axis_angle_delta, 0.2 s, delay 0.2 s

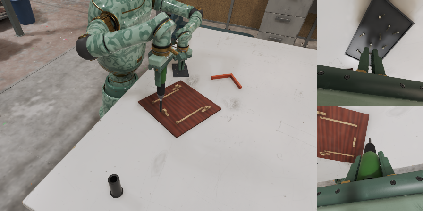R 518 -441 283, -1 0 -100, -1 -100 0, 37. L 429 36 36, 0 1 -100, 69 73 0, 8. Base. Camera 815 -1074 792, -32 66 -68, 90 44 0

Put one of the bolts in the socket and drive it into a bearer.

right position: 0.0 0.0 0.1; gripper: 0.1
left position: 0.0 0.0 -0.6; rotation: -0.75 -0.31 0.58 0.7; gripper: 0.9
base: 0.0 0.0 0.0
